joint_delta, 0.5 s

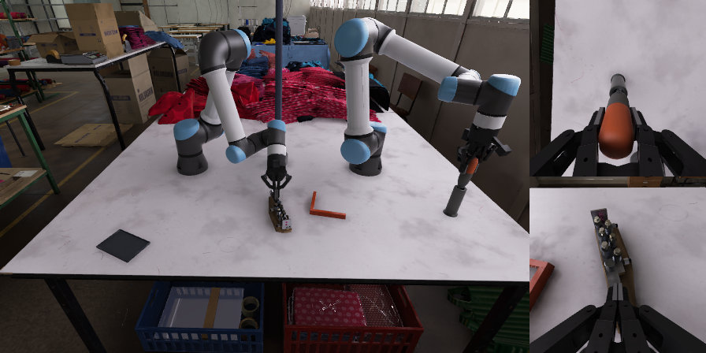R joints 55 26 134 188 125 -133, 348 -10 51, 69 0 -73, -1 -100 0, 0. L joints -54 -11 122 110 90 -38, 398 650 201, 0 -1 -100, 26 -97 1, 36. Camera 1267 -17 686, -85 -3 -52, -3 100 -1

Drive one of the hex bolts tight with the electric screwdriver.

R498507500503495499500 L497465387352500497490
